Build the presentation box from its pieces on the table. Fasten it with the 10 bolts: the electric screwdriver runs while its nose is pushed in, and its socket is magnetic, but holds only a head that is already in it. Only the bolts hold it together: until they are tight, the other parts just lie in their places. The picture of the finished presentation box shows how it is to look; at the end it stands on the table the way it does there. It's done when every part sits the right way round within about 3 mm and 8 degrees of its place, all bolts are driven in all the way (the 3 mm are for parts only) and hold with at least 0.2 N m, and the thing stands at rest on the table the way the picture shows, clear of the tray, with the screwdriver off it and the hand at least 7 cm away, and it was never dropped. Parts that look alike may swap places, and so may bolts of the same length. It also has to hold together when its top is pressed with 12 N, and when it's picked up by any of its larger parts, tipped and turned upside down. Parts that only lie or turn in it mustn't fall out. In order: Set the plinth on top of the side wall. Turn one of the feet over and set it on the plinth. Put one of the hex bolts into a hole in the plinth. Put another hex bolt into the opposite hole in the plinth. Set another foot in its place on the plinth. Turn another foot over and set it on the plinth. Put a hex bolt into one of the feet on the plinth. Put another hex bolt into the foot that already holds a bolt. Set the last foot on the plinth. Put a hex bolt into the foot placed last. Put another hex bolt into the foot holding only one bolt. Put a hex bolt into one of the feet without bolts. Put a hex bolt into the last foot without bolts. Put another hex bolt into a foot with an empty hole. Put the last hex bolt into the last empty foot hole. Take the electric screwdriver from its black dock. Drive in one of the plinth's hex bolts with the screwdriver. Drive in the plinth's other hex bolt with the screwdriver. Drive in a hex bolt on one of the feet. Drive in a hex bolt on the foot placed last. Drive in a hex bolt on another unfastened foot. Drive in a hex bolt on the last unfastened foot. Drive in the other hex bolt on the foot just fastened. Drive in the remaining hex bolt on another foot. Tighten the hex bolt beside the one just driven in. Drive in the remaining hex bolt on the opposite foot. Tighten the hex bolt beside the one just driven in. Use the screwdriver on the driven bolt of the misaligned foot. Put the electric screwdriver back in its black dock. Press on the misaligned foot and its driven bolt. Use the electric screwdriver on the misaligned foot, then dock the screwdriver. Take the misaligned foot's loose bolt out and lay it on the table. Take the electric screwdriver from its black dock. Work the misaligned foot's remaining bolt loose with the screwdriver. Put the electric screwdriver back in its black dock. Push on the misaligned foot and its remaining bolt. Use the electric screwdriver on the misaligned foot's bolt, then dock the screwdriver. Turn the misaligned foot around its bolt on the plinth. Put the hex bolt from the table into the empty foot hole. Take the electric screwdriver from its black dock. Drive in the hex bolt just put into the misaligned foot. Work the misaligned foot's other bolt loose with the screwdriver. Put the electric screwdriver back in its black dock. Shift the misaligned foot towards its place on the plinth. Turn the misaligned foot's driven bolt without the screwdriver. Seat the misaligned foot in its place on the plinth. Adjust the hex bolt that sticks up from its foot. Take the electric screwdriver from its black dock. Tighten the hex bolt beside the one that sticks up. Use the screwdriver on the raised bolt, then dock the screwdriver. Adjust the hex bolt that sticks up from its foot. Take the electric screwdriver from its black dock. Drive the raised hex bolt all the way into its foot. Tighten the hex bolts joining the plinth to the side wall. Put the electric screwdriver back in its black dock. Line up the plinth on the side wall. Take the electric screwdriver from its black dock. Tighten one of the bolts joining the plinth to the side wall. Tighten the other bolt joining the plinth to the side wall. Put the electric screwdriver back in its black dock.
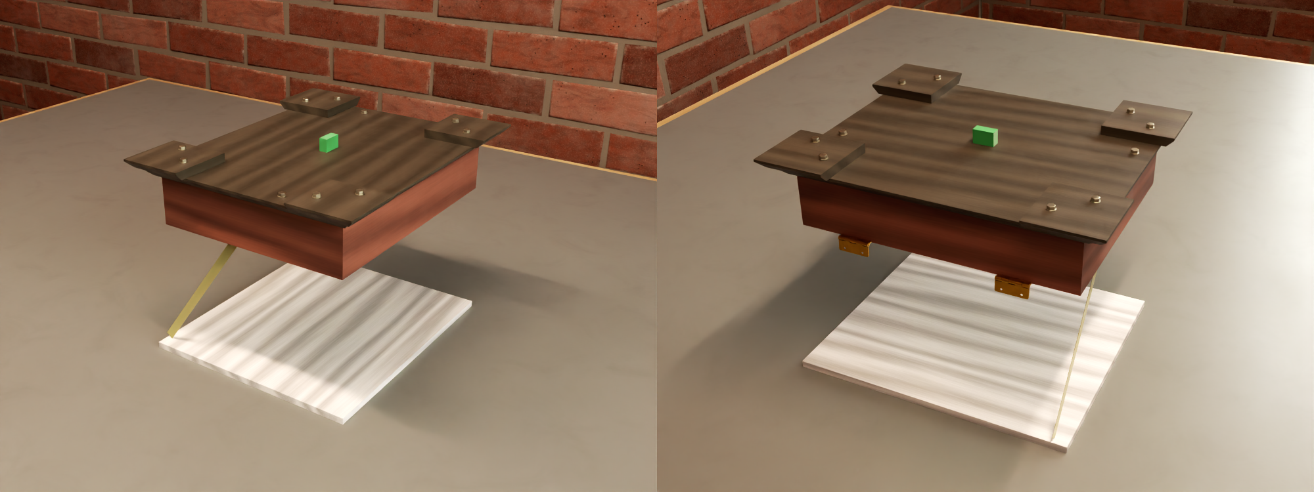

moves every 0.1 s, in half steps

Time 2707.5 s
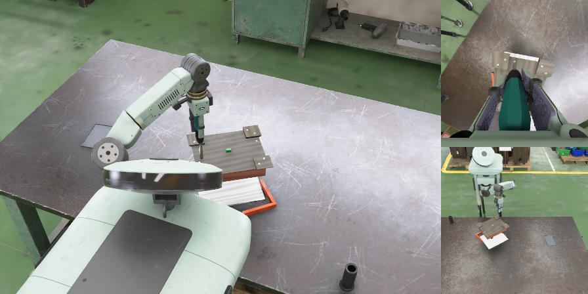C544 R477774560501600499464501593027e418747502

hold
hold
hold
hold
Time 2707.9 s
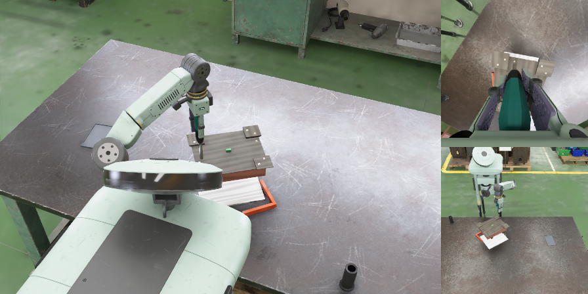C544 R477774560501600499464501593027e418747502

hold
hold
hold
hold
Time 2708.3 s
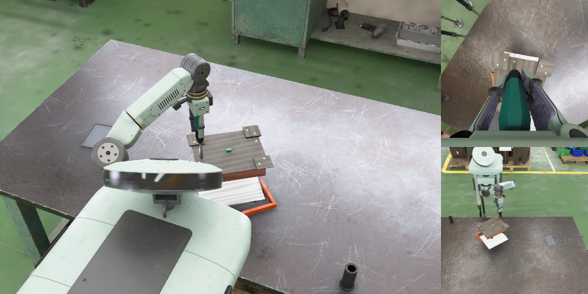C544 R477774560501600499464501593027e418747502

hold
hold
hold
hold
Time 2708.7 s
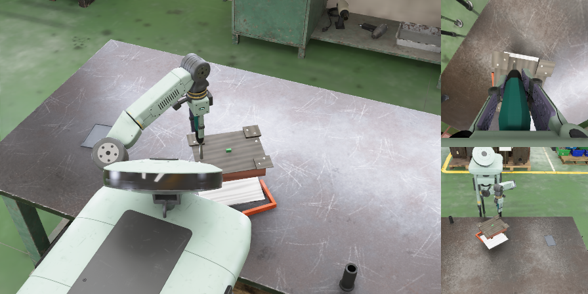C544 R477774560501600499464501593027e418747502

hold
hold
hold
hold
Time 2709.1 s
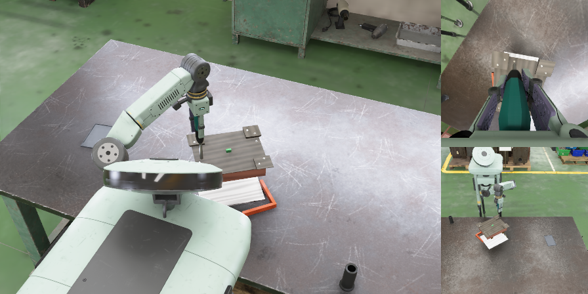C544 R477774560501600499464501593027e418747502

hold
hold
hold
hold
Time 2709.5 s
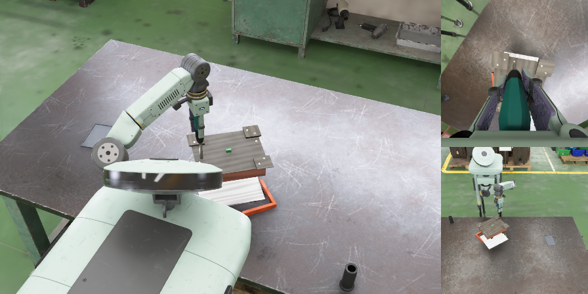C544 R477774560501600499464501593027e418747502

hold
hold
hold
hold
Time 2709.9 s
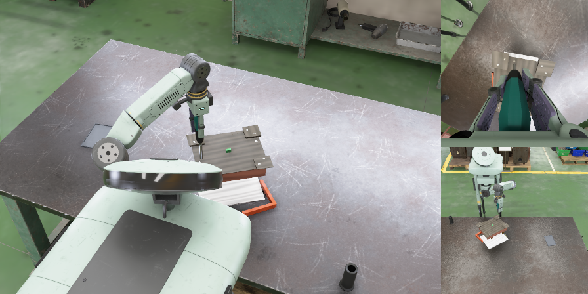C544 R477774560501600499464501593027e418747502

hold
hold
hold
hold
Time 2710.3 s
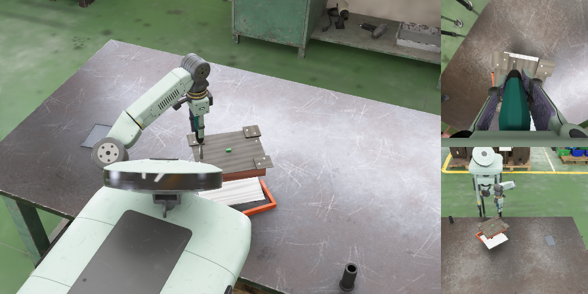C544 R477774560501600499464501593027e418747502

hold
hold
hold
hold
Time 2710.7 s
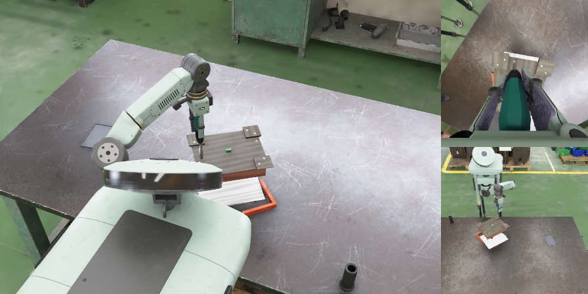C544 R477774560501600499464501593027e418747502

hold
hold
hold
hold
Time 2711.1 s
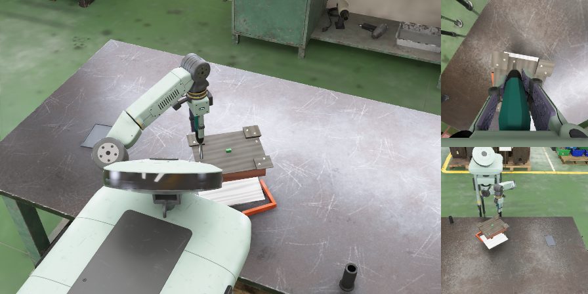C544 R477774560501600499464501593027e418747502

hold
hold
hold
hold
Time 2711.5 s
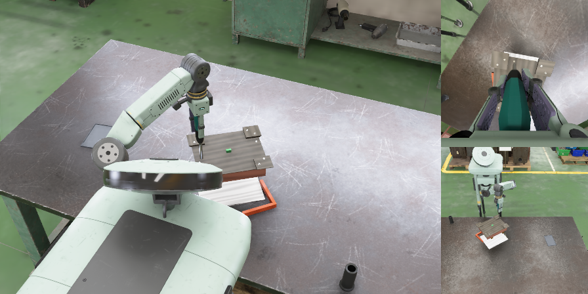C544 R477774560501600499464501593027e418747502

hold
hold
hold
hold
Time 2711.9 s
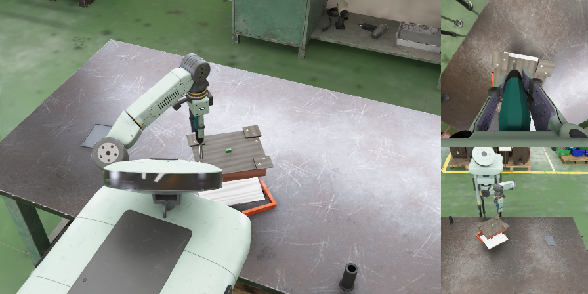C544 R477774560501600499464501593027e418747502

hold
hold
hold
hold
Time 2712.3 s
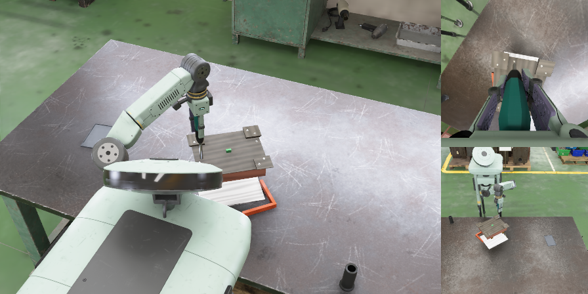C544 R477774560501600499464501593027e418747502

hold
hold
hold
hold
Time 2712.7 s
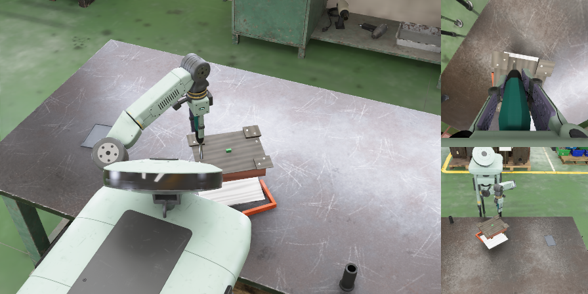C544 R477774560501600499464501593027e418747502

hold
hold
hold
hold
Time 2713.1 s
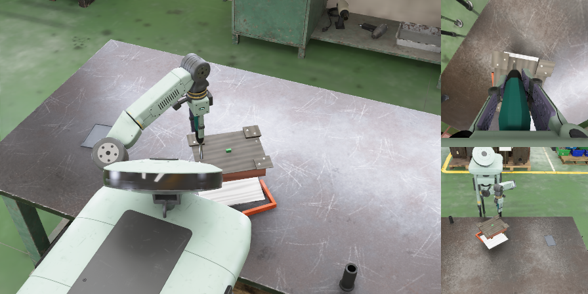C544 R477774560501600499464501593027e418747502

hold
hold
hold
hold
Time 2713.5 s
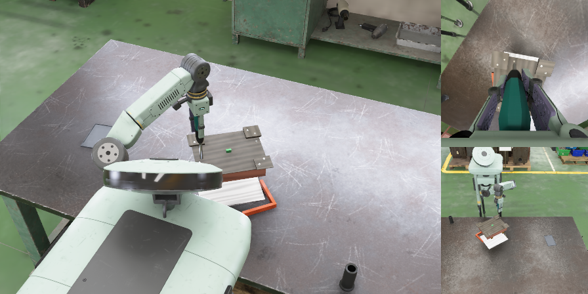C544 R477774560501600499464501593027e418747502

hold
hold
hold
hold
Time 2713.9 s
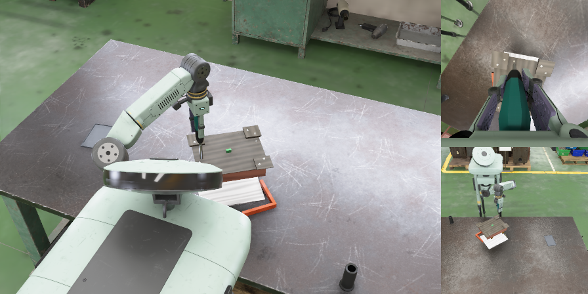C544 R477774560501600499464501593027e418747502

hold
hold
hold
hold
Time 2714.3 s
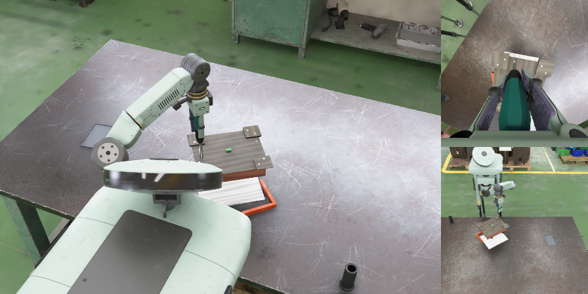C544 R477774560501600499464501593027e418747502

hold
hold
hold
hold
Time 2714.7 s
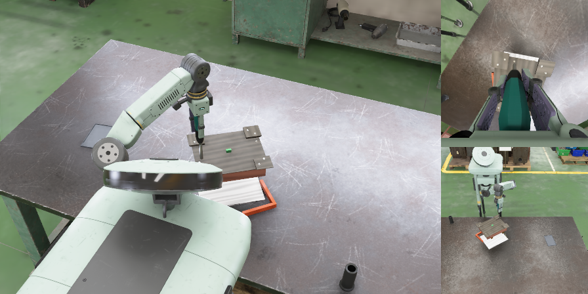C544 R477774560501600499464501593027e418747502

hold
hold
hold
hold
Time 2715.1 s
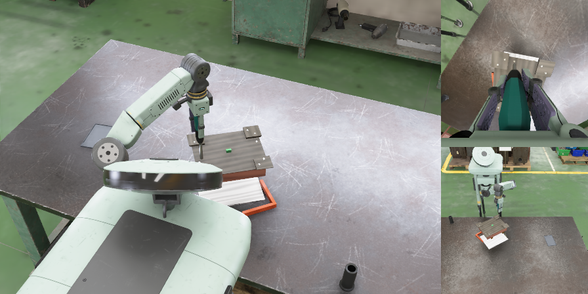C544 R477774560501600499464501593027e418747502

hold
hold
hold
hold
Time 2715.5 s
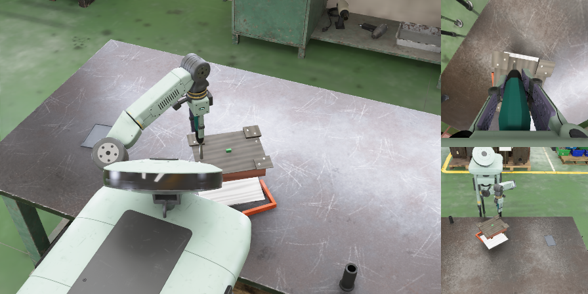C544 R477774560501600499464501593027e418747502

hold
hold
hold
hold
